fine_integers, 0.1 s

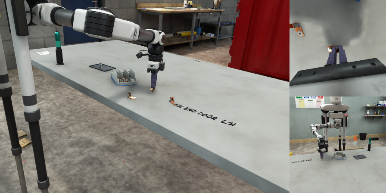R 654 -293 800, 0 0 -100, 85 53 0, 9. Base. Camera -193 -1081 1210, 65 65 -38, 72 -69 4
65413,-29325,80033,-15228,-27465,6,937,0,0,0

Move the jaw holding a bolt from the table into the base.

65505,-25980,81876,-13717,-28238,95,0,-4,-13,0
